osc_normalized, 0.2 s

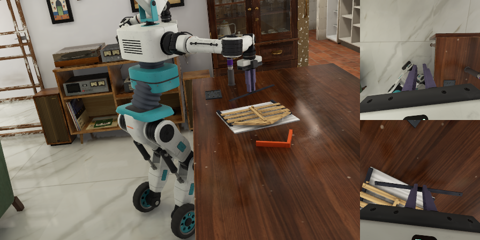R 349 -424 83, 1 0 -100, 98 -19 1, 17. L 377 241 265, 0 0 -100, 81 -58 0, 20. Base. Camera -1053 -1538 663, 58 72 -37, 74 -66 -13

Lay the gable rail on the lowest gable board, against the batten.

[-0.244, -0.140, 0.010, 0.004, -0.004, -0.230, 1.00, 0.000, 0.000, 0.000, 0.000, 0.000, 0.000, 0.69, 0.000, 0.000, 0.000]
